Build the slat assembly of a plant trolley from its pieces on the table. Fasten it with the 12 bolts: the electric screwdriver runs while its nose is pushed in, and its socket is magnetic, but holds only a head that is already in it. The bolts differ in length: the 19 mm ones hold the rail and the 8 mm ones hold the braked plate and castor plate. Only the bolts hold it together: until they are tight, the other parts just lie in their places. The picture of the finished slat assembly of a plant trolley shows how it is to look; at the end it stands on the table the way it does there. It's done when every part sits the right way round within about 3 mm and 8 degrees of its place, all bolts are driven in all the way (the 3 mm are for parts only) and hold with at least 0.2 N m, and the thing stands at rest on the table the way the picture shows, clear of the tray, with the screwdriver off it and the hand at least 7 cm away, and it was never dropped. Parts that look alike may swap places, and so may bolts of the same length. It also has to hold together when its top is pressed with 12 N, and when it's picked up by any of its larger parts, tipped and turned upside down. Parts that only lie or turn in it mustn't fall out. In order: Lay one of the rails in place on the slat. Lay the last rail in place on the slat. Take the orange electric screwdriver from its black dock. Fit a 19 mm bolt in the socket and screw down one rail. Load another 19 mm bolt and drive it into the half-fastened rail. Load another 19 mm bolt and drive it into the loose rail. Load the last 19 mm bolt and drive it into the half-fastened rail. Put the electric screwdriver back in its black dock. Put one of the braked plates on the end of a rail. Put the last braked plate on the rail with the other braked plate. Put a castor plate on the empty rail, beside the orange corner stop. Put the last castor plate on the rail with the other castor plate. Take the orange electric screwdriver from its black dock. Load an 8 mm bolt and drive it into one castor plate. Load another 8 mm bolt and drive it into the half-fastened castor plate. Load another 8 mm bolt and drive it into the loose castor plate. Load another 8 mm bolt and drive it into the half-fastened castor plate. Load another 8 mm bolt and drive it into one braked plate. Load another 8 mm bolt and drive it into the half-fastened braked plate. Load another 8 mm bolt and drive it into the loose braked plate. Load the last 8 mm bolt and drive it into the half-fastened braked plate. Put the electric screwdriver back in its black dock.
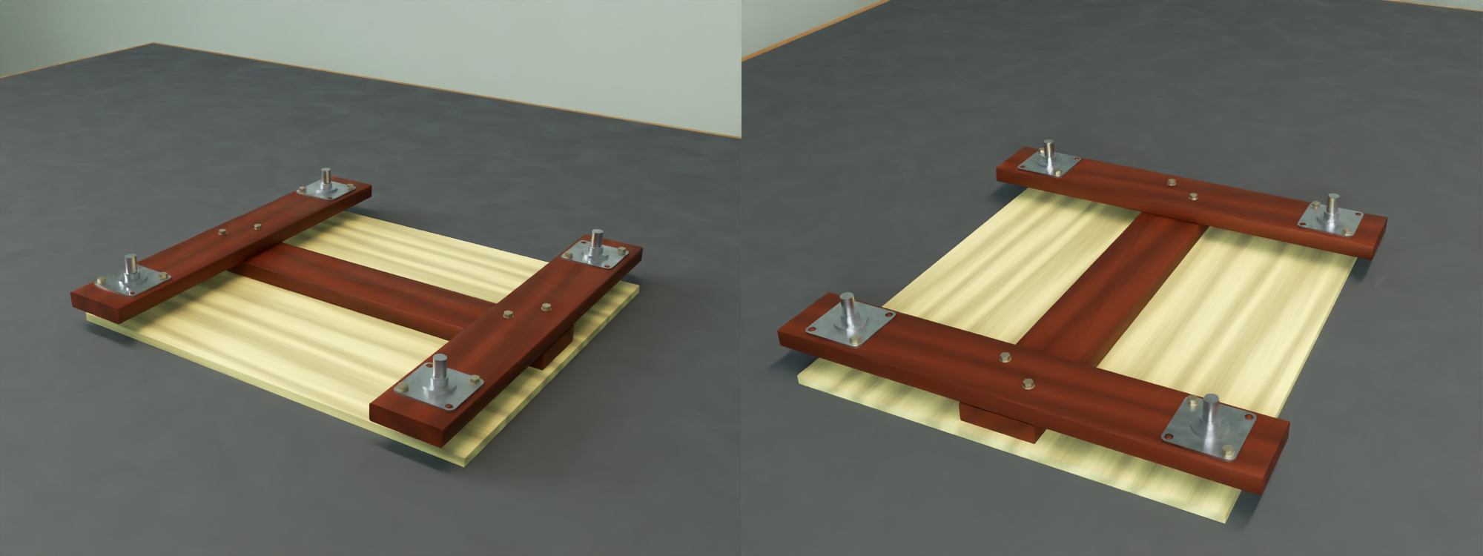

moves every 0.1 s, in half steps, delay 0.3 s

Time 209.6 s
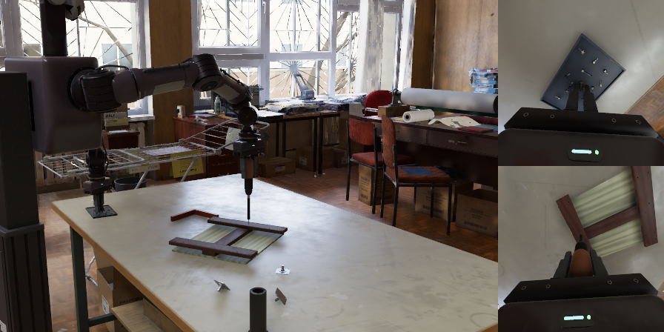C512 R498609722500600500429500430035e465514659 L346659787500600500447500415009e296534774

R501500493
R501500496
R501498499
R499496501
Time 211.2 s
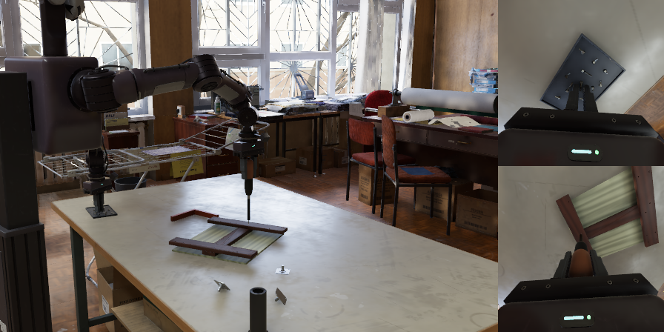C512 R498609722501600500429500430035e465515658 L346659787500600500447500415009e296534774

R501500496501500501500
hold
hold
hold
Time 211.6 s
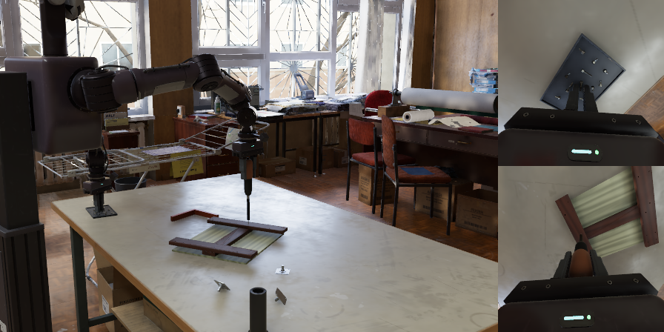C512 R498609722501600500429501430035e465514657 L346659787500600500447500415009e296534774

hold
hold
hold
hold
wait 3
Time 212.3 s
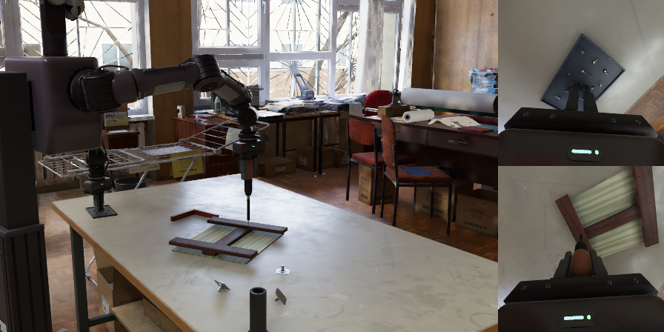C512 R498610722500600500429500430035e465515658 L346659787500600500447500415009e296534774

hold
hold
hold
hold
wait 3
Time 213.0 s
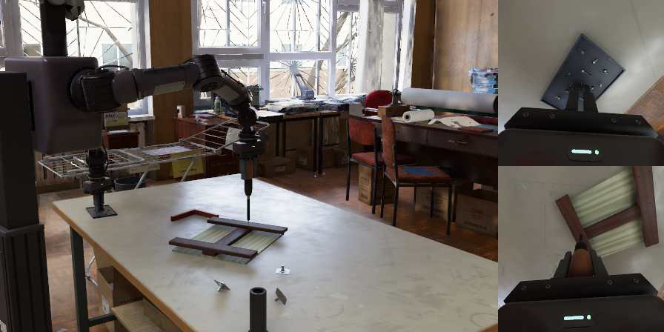C512 R498610722500600500429500430035e465515658 L346659787500600500447500415009e296534774

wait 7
L499498499501500501491
R500500497
R500504497
R499508496
R497512497
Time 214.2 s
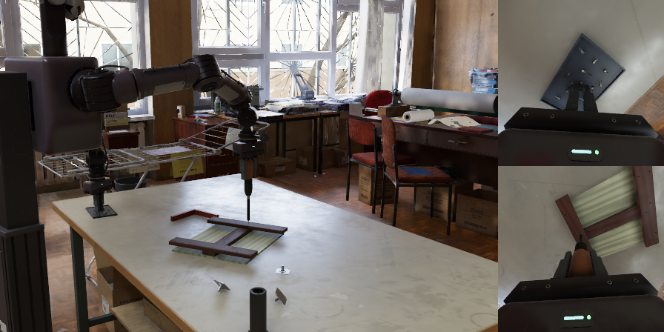C512 R498610722500600500429500430035e465515658 L346659787500600500447500415009e296534774

R500512497
R500510497
R500512497
R500512497
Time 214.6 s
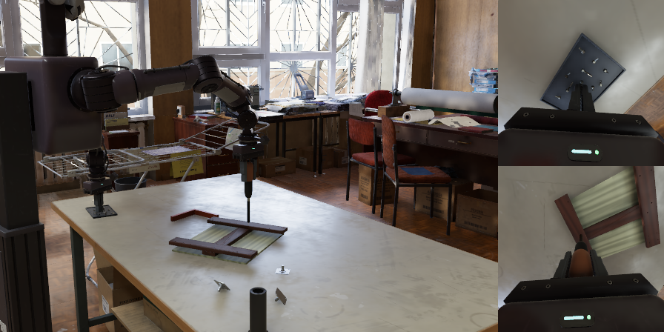C512 R498612722500600500429500430035e465516658 L346659787500600500447500415002e297534774

R500512497
hold
hold
hold
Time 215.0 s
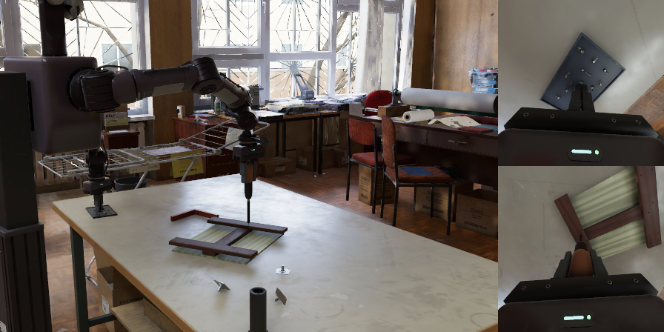C512 R498613722500600500429500430035e465517659 L346659787500600501447500415002e297534774

hold
hold
hold
L500494497
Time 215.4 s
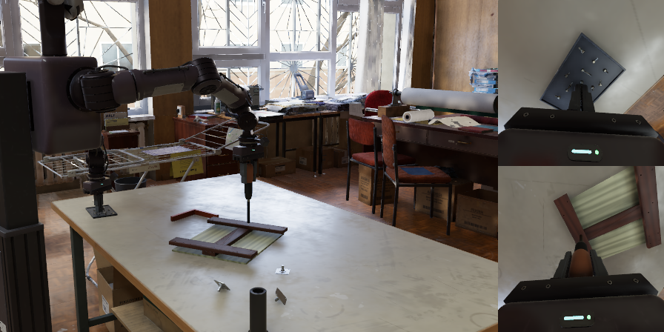C512 R498613722500600500429500430035e465517659 L346659787500600501447500415002e297534774

R500510497 L500488497
L507480496499500499500
L515472493497502497500
R500510497 L534468483494504494500
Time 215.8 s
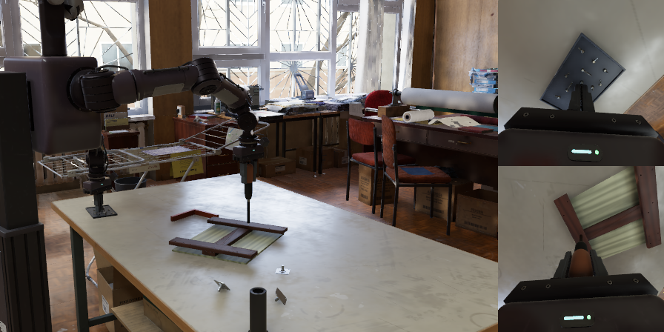C512 R498613722500600499429500430035e464517659 L346659787500600500447500415002e297534774

L553470471491504492500
R500510497 L573476460489506489500
L589482455487508485500
L596486451486508483500
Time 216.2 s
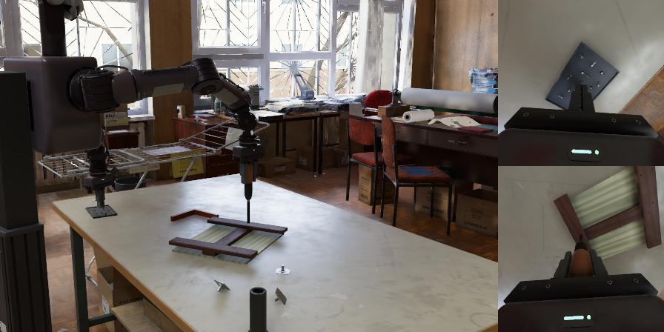C512 R498613722500600500429500430035e464517659 L350653785503600498446500416002e295532774

L599484448484508485500
L596484448484508485500
L596486451486506483500
L596486451487506482500
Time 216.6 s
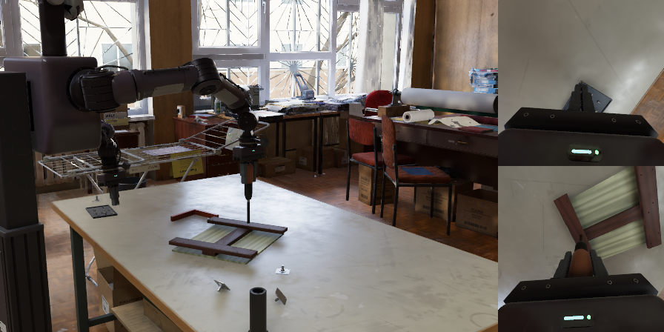C512 R498613722500600500429500430035e464517659 L368649776513598488442498419002e302533776

R499508496 L596484448487508482500
L594484447487508482500
L594484447487506482500
R499508499 L594484447487506482500
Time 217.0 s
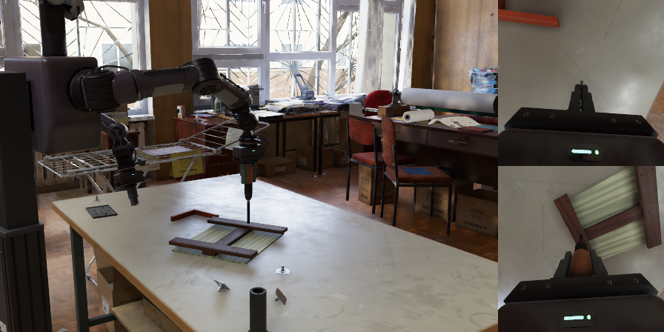C512 R498613722500600500429500430035e465517659 L390646765524594476437496423002e313537778

L593486445487508482500
R497510497 L590484448489506483500
L582480454490504485500e554512488
L563478461493504487500
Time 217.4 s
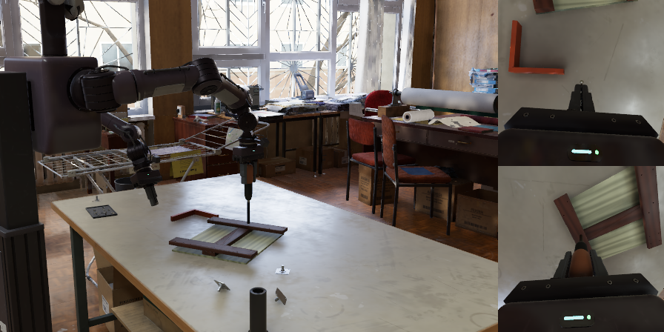C512 R498613722500600500429500430035e465517659 L409643755533588466433497426002e324541777

L546478470496502490500
L528482480
L513486490
L503492494
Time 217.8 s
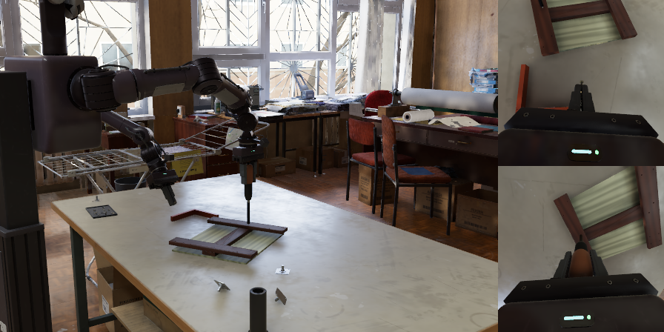C512 R498614722500600500429500430035e465517659 L429639743542580457429500430002e335544775

L500496497
hold
hold
hold
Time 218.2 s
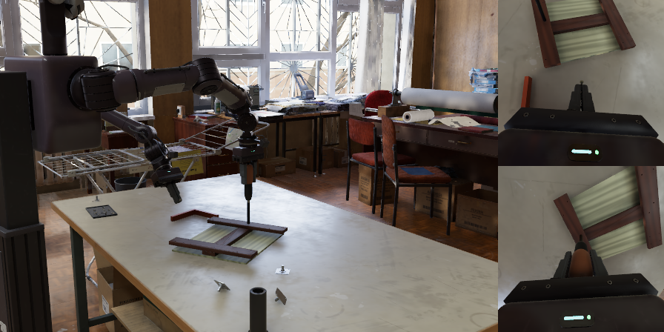C512 R498614722500600500429500430035e465517659 L434636740544578456429501430002e337544774

hold
hold
hold
hold
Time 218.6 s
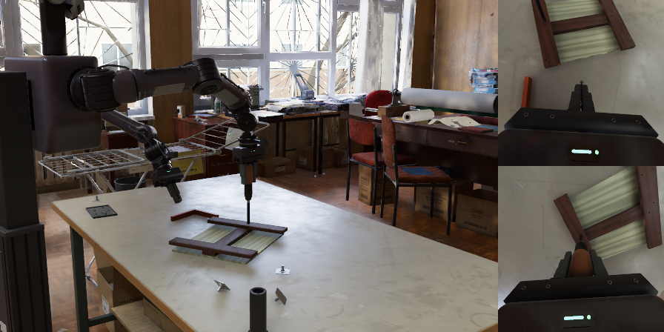C512 R498614722500600500429500430035e465517659 L434636740544578456429501430002e337544774

hold
R500508497
hold
R497510497
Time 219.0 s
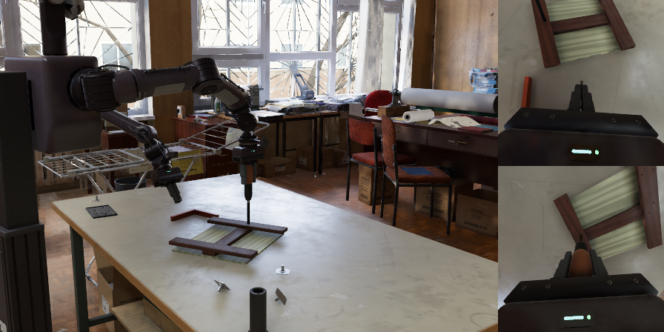C512 R498614722500600500429500430035e465517659 L434636740544578456429501430002e337544774

R497510497
hold
hold
hold
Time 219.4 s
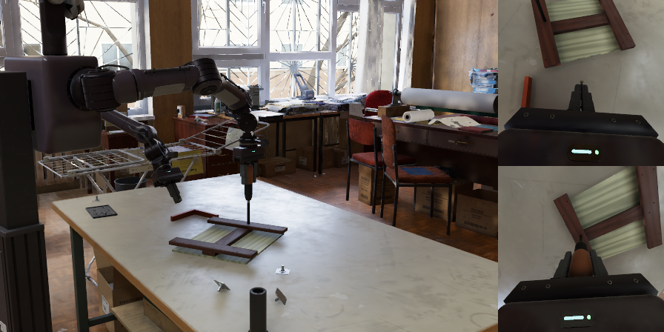C512 R498614722500600500429500430035e465517659 L434636740544578456429501430002e337544774

hold
hold
hold
R497510497
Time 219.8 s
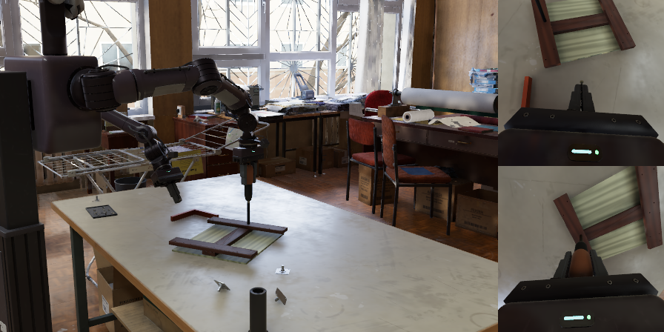C512 R498614722500600500429500430035e465517659 L434636740544578456429501430002e337544774

hold
R499508499
hold
hold
